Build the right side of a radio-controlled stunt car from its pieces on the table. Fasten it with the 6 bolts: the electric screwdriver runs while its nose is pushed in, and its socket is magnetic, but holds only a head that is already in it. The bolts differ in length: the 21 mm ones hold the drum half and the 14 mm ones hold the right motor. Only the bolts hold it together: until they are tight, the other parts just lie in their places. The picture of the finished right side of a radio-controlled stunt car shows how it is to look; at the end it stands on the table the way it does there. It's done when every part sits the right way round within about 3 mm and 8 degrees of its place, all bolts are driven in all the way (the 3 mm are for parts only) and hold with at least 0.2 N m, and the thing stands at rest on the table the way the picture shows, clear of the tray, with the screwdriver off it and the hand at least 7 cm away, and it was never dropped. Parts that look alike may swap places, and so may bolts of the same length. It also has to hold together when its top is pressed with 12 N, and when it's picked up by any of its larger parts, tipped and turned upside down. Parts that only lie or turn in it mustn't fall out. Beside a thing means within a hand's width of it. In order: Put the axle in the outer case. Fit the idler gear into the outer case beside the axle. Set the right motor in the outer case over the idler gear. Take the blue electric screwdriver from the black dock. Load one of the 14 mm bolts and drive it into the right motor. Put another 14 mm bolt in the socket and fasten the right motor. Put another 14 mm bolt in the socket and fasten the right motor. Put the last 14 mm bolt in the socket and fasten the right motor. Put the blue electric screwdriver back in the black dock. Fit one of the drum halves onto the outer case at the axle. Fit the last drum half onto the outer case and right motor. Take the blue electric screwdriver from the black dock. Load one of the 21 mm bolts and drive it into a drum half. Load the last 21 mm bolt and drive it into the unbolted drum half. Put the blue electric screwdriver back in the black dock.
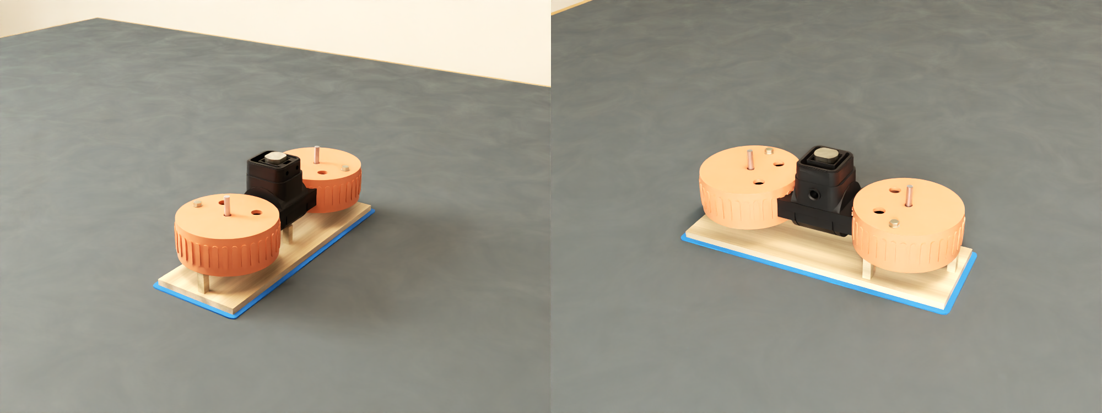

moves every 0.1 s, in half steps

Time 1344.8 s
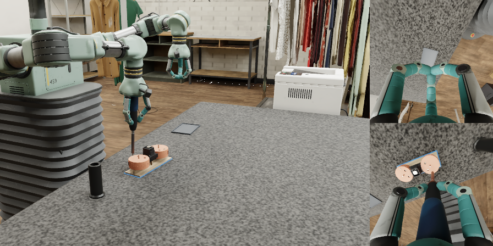C517 R456585553497600506401498485022t500484646i519510646m484510646e412520496 L494567644500600500409500458000t500507633i507496633m494496633e460513706

R487498512491500493500
R485498514491500493500
R487500514491500493500
R487500512491500493500
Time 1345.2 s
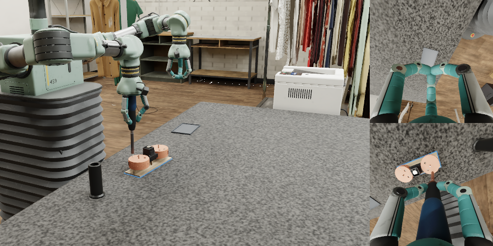C517 R455586554500600502401500485022t500484646i519510646m484510646e412519498 L494567644500600500409500458000t500507633i507496633m494496633e460513706

R489500509493500495500
R493502505
R494502503
R496504500
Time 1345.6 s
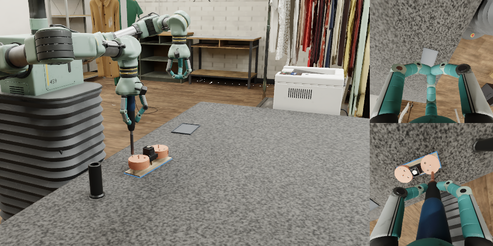C517 R454587556502600499401502485022t500484646i519510646m484510646e413519499 L494567644500600500409500458000t500507633i507496633m494496633e460513706

R496504498
R496504498
R496504498
R498504498
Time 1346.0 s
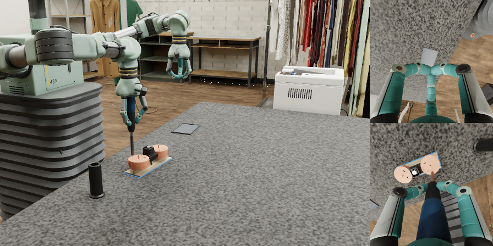C517 R454588556502600499401502485022t500484646i519510646m484510645e413519498 L494567644500600500409500458000t500507633i507496633m494496633e460513705

hold
Rm530484478
hold
R496500498
hold
R496498498
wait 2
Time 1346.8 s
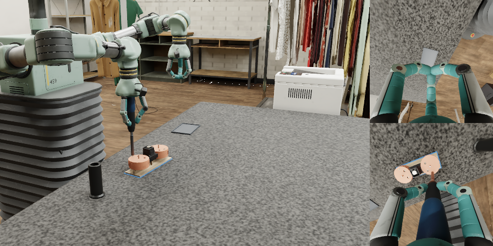C517 R454588556502600499401502485022t500484646i519510646m484510646e413519498 L494567644500600500409500458000t500507633i507496633m494496633e460513705

Ri467483476
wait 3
Re503496506
hold
hold
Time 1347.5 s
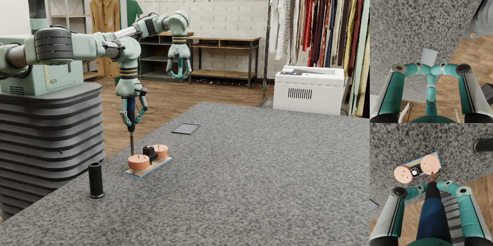C517 R454588555502600499401502485022t500484646i519510646m484510646e413519498 L494567644500600500409500458000t500507633i507496633m494496633e460514705

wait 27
Rm531484478
hold
R498504500
R498510500
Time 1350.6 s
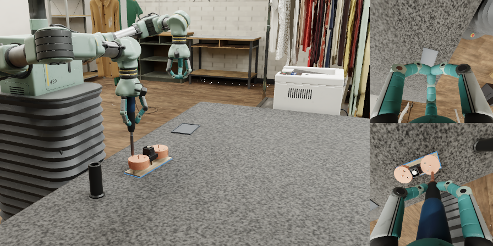C517 R454588556502600499401502485022t500484646i519510646m484510646e413518499 L494567644500600500409500458000t500507633i507496633m494496633e460514705

R498516498
R498520498
R498522498
R498526498
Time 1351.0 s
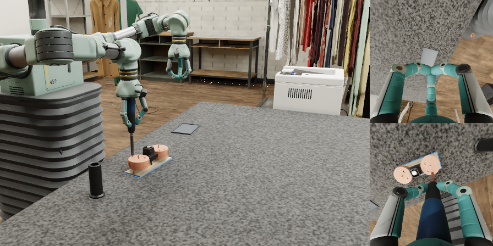C517 R454589556502600499401502485022t500484646i519510646m484510645e413519499 L494567644500600500409500458000t500507633i507496633m494496633e460514705

R498530498i467482477m529482478
R498532498m529482479
R498534496t500524486
R498534496
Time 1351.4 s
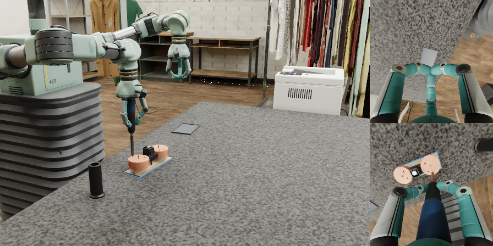C517 R454589556503600499401502485022t500484645i519510646m484510645e414520499 L494567644500600500409500458000t500507633i507496633m494496633e460514705

hold
R496536496 L500498498
hold
hold
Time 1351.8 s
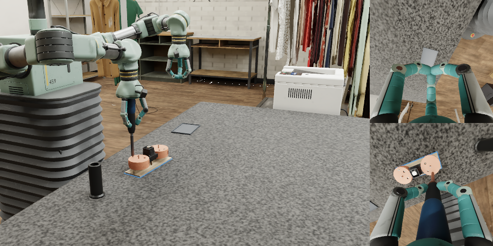C517 R454589556502600499401502485022t500484645i519510646m484510645e414520499 L494567644500600500409500458000t500507633i507496633m494496633e460514705

hold
hold
R498536496
hold
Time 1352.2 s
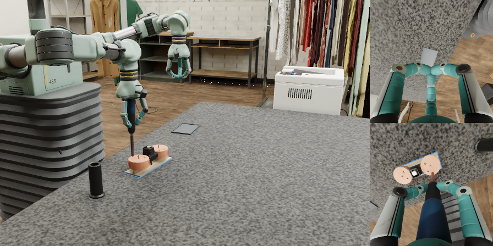C517 R454589556502600499401502485022t500484645i519510646m484510645e414520499 L494567644500600500409500458000t500507633i507496633m494496633e460514705

hold
hold
R495536494
hold
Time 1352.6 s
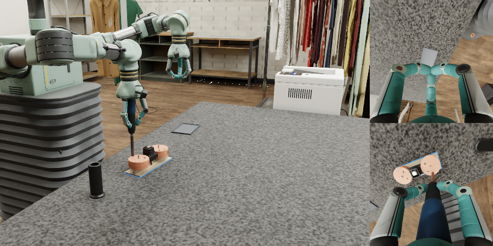C517 R454590556502600499401502485022t500484645i519510646m484510645e414520499 L494567644500600500409500458000t500507633i507496633m494496633e460514705

hold
R496536496
hold
hold
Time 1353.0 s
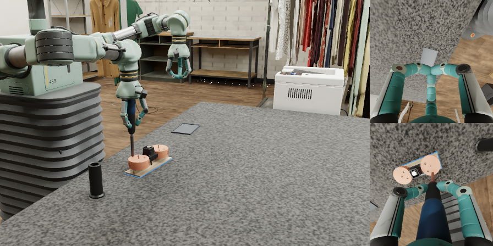C517 R454590556502600499401502485022t500484645i519510646m484510645e414520499 L494567644500600500409500458000t500507633i507496633m494496633e460514705

hold
R496536496
hold
R496536496
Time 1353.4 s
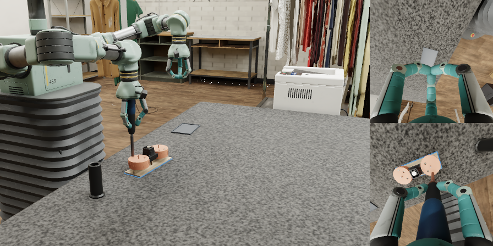C517 R454590556502600499401502485022t500484645i519510646m484510645e414520499 L494567644500600500409500458000t500507633i507496633m494496633e460514705

hold
hold
R498536496
hold
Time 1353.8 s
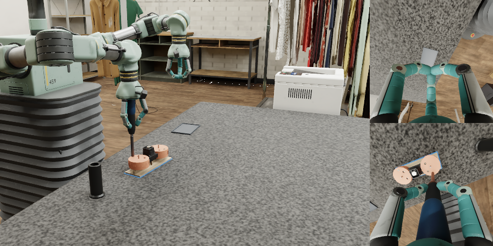C517 R454590556502600499401502485022t500484645i519510646m484510645e414520499 L494567644500600500409500458000t500507633i507496633m494496633e460514705

R496536496
R496536496
hold
hold
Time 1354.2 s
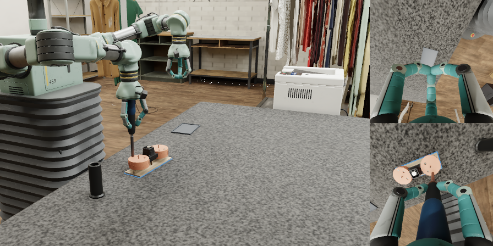C517 R454590556502600499401502485022t500484645i519510646m484510645e414520499 L494567644500600500409500458000t500507633i507496633m494496633e460514705

R495536494
hold
R495536494
R496536496
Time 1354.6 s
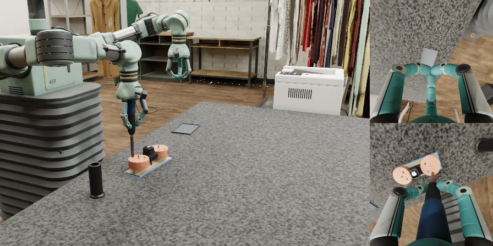C517 R454590556502600499401502485022t500484645i519510646m484510645e414520499 L494567644500600500409500458000t500507633i507496633m494496633e460514705

hold
R496536496
hold
hold
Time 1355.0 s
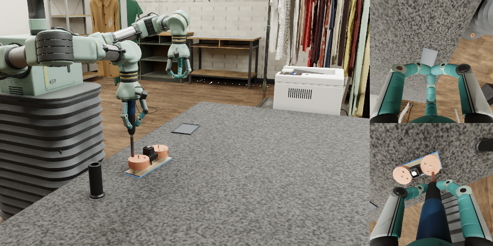C517 R454591556502600499401502484022t500484645i520508646m485512645e414521499 L494567644500600500409500458000t500507633i507496633m494496633e460514705

R497538494
hold
hold
R496536496
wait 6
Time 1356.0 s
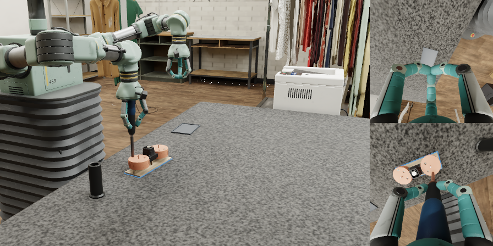C517 R454591556502600499401502485022t500484645i520509646m485511645e414521499 L494567644500600500409500458000t500507633i507496633m494496633e460514705

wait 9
R497530494
R497520494
R497508494
R495500494
R495496494
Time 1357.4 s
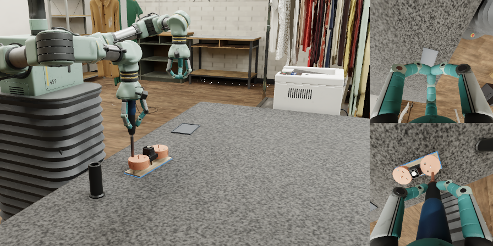C517 R454590556502600499401501485022t500484646i520509646m484511645e414520499 L494567644499600500409500458000t500507633i507496633m494496633e460514705

R493496495502500498500
R491496489507500495500
R488498479515500492500
R484500468523500489500
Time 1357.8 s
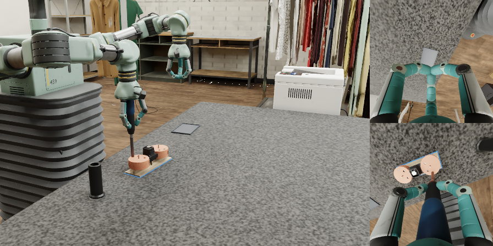C517 R454590554504600504401504485022t500484646i520509646m484511645e412521496 L494567644500600500409500458000t500507633i507496633m494496633e460514705

R481500460531500486500
R479502456534500484500
R479502456536500484500
R482502462531500486500
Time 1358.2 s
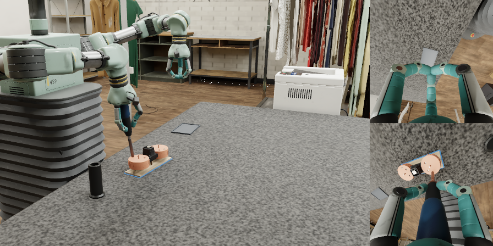C517 R451590549511597522402514486022t500484646i520509646m484510645e400528484 L494567644500600500409500458000t500507633i507496633m494496633e460514705

hold
R492498487i467483477
hold
hold
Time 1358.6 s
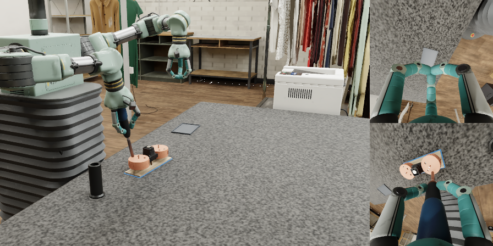C517 R450590546514595528402518487022t500484646i520509646m484510645e394532479 L494567644500600500409500458000t500507633i507496633m494496633e460514706

hold
Re502510500
hold
Rm529483478
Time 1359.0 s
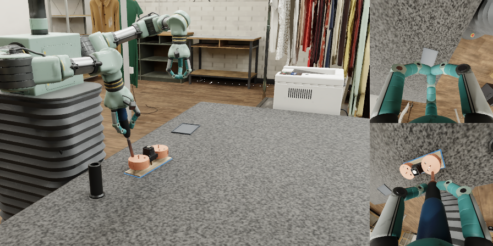C517 R450590546514595528402518487022t500484646i520509646m484510646e394533479 L494567644500600500409500458000t500507633i507496633m494496633e460513706

hold
hold
hold
hold
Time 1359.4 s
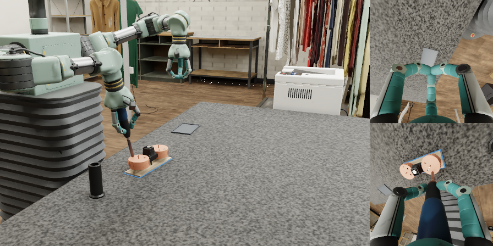C517 R450590546514595528402518487022t500484646i520509646m484511645e394533479 L494567644500600500409500458000t500507633i507496633m494496633e460513706

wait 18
Ri467482477
R496494500
R498492500
R498478500
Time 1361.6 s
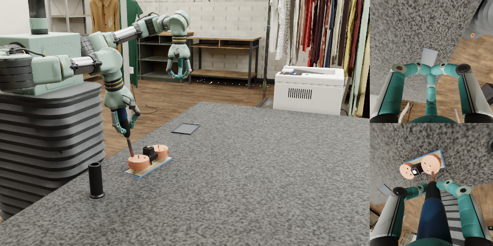C517 R450590546514595528402518487022t500484646i520509646m484511645e394533479 L494567644500600500409500458000t500507633i507496633m494496633e460513706

R498458500
R498434496498500498500
R495414489498498498500
R485408472492490499500
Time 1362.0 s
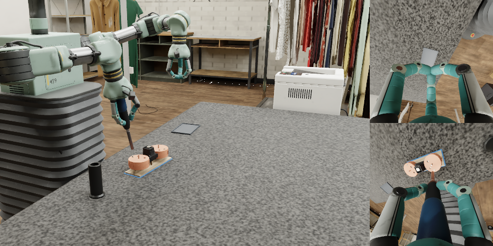C517 R450581546514595527403518487022t500484646i520509646m484511645e393528479 L494567644500600500409500458000t500507633i507496633m494496633e460513706

R474410451488482499500
R459424424480472500500
R449442401474464503500
R441460384470458503500
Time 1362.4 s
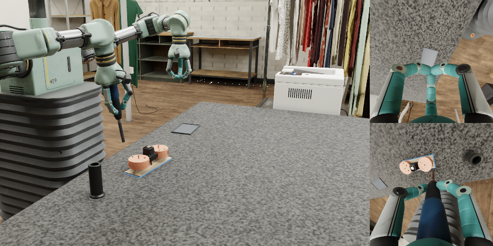C517 R446571536512597520405517474022t500484646i520509646m484511645e387519477 L494567644500600500409500458000t500507633i507496633m494496633e460513706

R436470376470454505500
R438482378471456507500
R443490388473458507500
R454504411479466506500
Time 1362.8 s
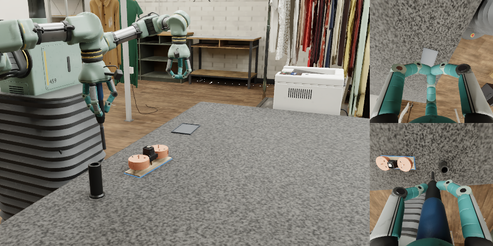C517 R436568515505600506415507448022t500484646i520509646m484511645e375513473 L494567644500600500409500458000t500507633i507496633m494496633e460513706

R466514435485474506500
R477522460491484505500
R486522479494492503500
hold
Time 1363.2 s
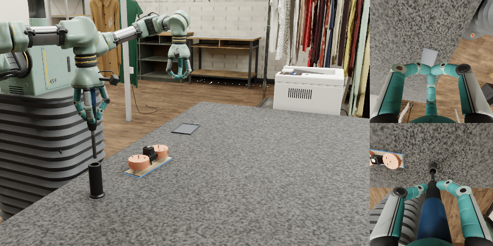C517 R432571508502600501420503441022t500484646i520509646m484511645e370513472 L494567644500600500409500458000t500507633i507496633m494496633e460513706

R496508498
hold
hold
Ri467483477
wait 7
Rm530484478
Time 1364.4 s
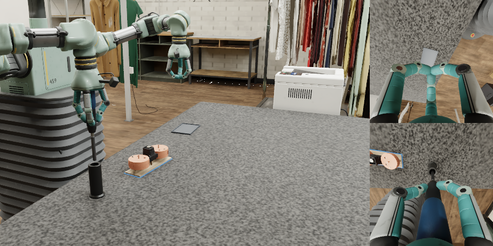C517 R432572508502600501420502440022t500484646i520509646m484511645e370514472 L494567644500600500409500458000t500507633i507496633m494496633e460513706

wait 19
Rm529483478
hold
hold
hold
hold
R496500500
R496506500
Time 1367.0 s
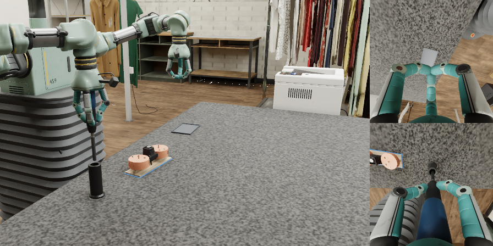C517 R432572508502600501420502440022t500484646i520509646m484511645e370514472 L494567644500600500409500458000t500507633i507496633m494496633e460513706

R496518500
R496532502
R496550502
R496566502
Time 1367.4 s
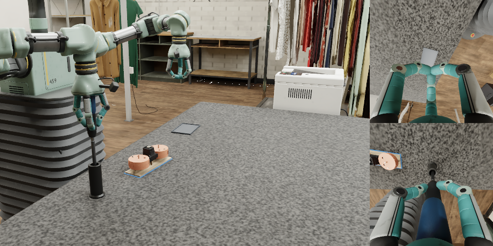C517 R432577508502600501420502440022t500484646i520509646m484511645e371517471 L494567644500600500409500458000t500507633i507496633m494496633e460513706

R496576500
R496578500
R496574500
R496564500
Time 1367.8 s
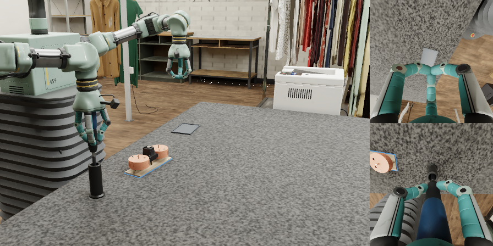C517 R432589508502600501420502440022t500484646i520509646m484511645e372523470 L494567644500600500409500458000t500507633i507496633m494496633e460513706

R496548500
R496530500
R498514500
hold
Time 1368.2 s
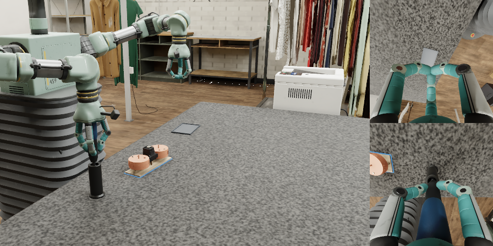C517 R432596508502600501420502441022t500484646i520509646m484511645e372527469 L494567644500600501409500458000t500507633i507496633m494496633e460513706

hold
hold
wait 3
R496498500
R496502500
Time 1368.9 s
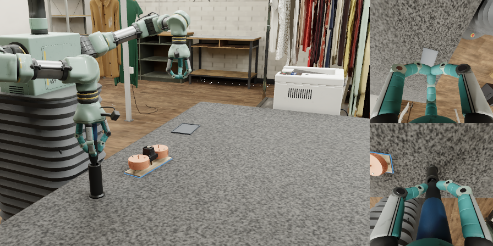C517 R432596508502600501420502440022t500484646i520509646m484511645e372527469 L494567644500600500409500458000t500507633i507496633m494496633e460513706

R496506500
R498508500
R498508500
R498510500
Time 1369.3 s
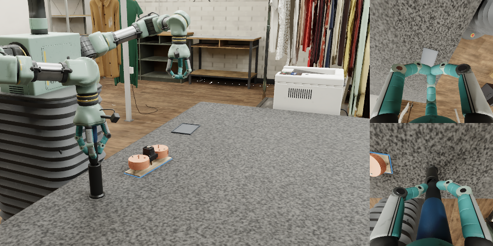C517 R432598508503600501420502440022t500484646i520509646m484511645e372528469 L494567644500600500409500458000t500507633i507496633m494496633e460513706

R498508502
R498506502
Ri467484477
R498502500
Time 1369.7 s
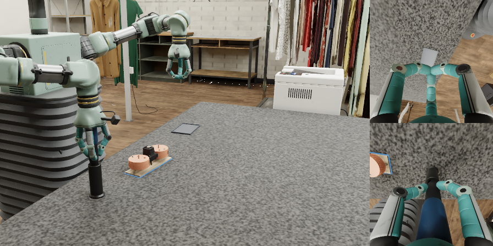C517 R432600508503600501420502440022t500484646i520509646m484511645e372529469 L494567644500600500409500458000t500507633i507496633m494496633e460513706

R498502500
hold
R496502500
hold
